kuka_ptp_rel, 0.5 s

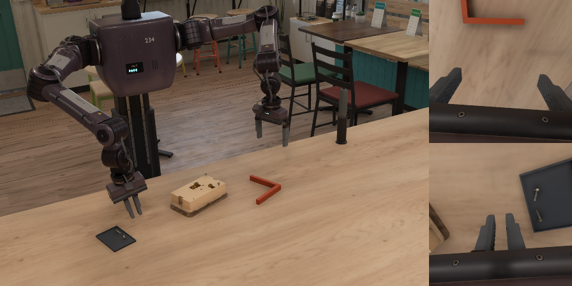R joints 88 33 -112 70 -61 14 -53, 565 -201 830, -2 17 -98, 5 -98 -17, 14. L joints 112 61 -127 100 -71 6 -123, 466 353 913, 0 1 -100, -94 -34 -1, 109. Torso joints 740. Base. Camera 1919 -507 1662, -84 36 -41, 42 91 -5

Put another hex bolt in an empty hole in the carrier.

R: PTP_REL {A1 -4.81, A2 -19.70, A3 -14.62, A4 -35.59, A5 -6.76, A6 18.22, A7 -4.79}
L: PTP_REL {A1 -0.60, A2 -0.02, A3 -0.18, A4 0.03, A5 0.70, A6 -0.45, A7 0.10}
SET_torso({t1 5.6})
